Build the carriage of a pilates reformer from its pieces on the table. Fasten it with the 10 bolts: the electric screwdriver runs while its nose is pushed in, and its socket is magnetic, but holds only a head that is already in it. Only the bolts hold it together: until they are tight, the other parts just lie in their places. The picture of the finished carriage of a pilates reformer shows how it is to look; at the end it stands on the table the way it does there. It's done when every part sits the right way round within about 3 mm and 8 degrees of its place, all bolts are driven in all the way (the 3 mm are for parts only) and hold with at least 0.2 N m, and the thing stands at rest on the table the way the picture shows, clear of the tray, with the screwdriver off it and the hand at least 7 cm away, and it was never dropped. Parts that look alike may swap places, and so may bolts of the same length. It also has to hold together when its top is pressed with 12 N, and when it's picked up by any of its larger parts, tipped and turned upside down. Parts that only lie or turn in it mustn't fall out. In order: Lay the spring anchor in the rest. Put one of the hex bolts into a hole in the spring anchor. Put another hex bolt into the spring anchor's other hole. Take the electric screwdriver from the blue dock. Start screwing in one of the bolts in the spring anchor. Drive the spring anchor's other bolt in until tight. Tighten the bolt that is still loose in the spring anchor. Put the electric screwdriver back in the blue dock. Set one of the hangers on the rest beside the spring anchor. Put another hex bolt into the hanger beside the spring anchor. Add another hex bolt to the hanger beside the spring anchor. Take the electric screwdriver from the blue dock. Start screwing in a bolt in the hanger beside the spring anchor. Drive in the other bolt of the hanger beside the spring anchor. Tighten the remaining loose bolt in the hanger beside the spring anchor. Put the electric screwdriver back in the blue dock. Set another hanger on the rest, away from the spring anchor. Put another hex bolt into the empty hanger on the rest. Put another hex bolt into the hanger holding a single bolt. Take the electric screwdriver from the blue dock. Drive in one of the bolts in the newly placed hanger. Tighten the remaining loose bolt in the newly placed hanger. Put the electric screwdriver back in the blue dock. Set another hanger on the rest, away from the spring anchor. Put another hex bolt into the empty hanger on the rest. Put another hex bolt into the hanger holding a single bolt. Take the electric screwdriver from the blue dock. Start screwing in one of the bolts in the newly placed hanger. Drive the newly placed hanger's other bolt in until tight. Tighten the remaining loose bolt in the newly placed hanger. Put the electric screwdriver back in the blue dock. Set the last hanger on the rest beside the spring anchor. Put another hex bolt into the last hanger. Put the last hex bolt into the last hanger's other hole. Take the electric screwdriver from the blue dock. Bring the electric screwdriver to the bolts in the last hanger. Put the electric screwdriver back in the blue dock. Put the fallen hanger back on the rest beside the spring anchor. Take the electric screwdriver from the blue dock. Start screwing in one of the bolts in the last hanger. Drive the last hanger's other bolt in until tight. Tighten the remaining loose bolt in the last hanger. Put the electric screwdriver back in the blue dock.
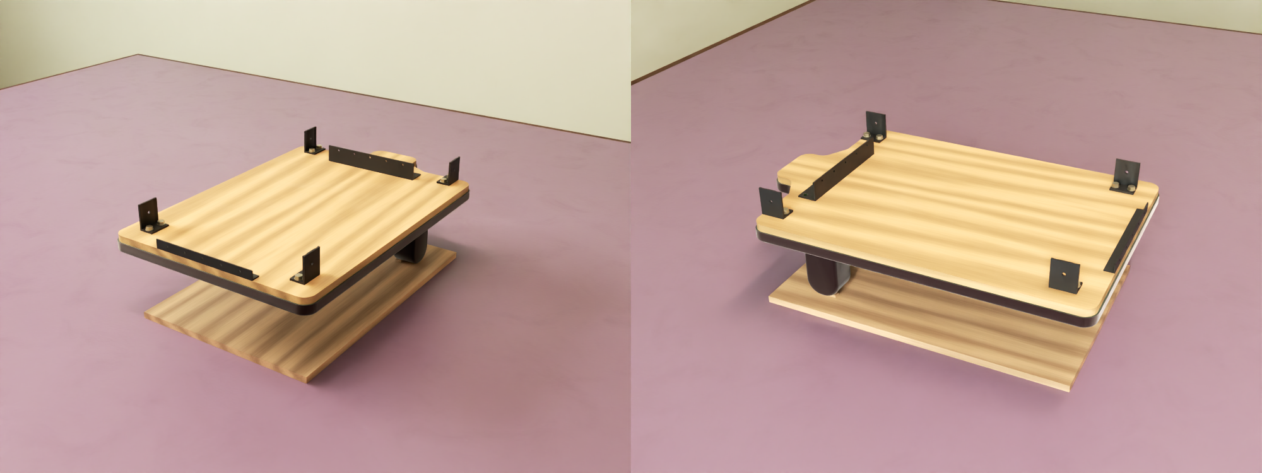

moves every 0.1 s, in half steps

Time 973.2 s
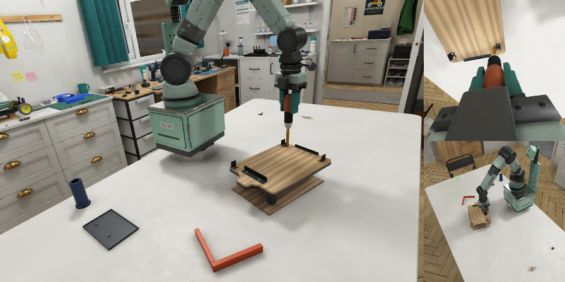C525 R560576466500600501443500582034e514459501

hold
hold
hold
R500496500
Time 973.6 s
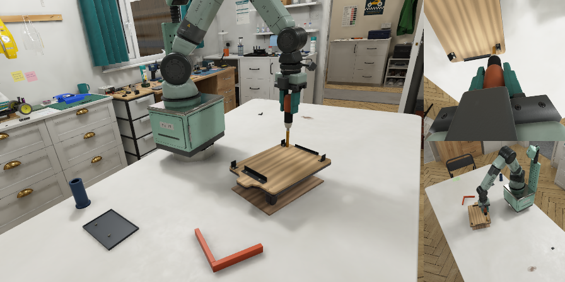C525 R560576466500600501443500582034e514459501

R498490500
R498486500
R500484500
R496486504
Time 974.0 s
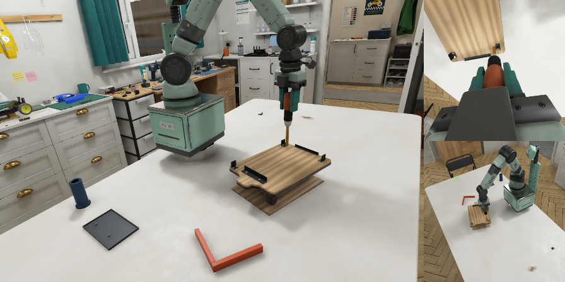C525 R560573467500600501443500582034e513458502

R489488507
R485496509
R485502507
R492504503
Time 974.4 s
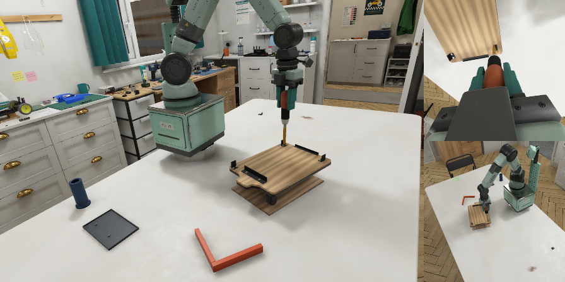C525 R557573468500600500443500582034e510457502

R496502502
R500502500
R500502500
R500502500
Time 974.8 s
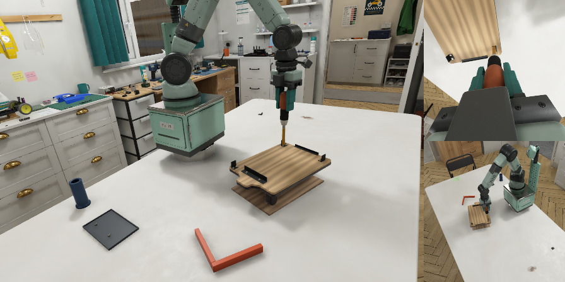C525 R557573468500600501443500582034e511457502

hold
R500500500
hold
hold
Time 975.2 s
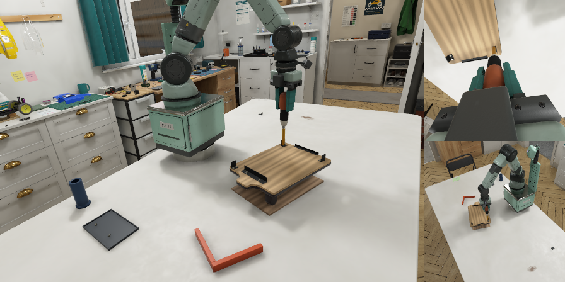C525 R557574468500600501443500582034e511457502

hold
hold
hold
hold
hold
hold
R500500500
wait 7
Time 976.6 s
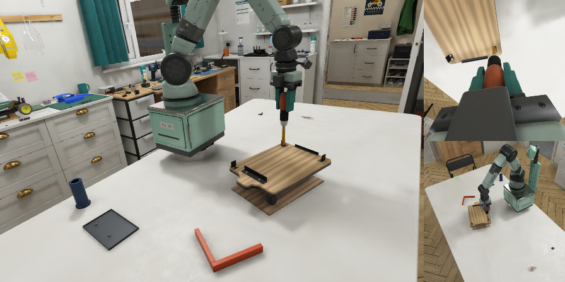C525 R557574468500600500443500582034e511457502

hold
hold
hold
hold
R500500500
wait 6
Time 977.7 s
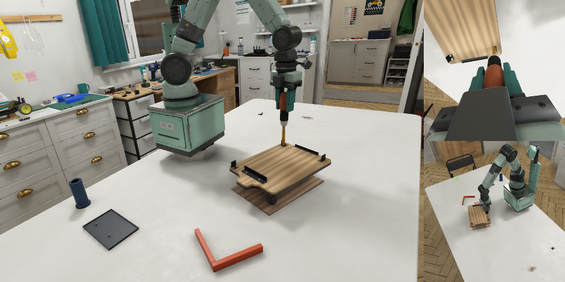C525 R557574468500600500443500582034e511457502

hold
hold
hold
R500498500
